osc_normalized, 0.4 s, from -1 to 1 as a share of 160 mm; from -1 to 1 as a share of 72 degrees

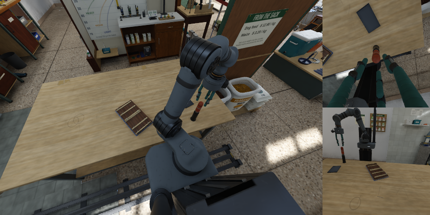R 344 -238 263, 0 0 -100, 42 -91 0, 56. Base. Camera 8 148 818, 54 -16 -83, -29 -96 0

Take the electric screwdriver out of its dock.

[0.008, -0.002, -0.254, 0.000, 0.000, 0.000, 0.13, 0.000, 0.000, 0.000]
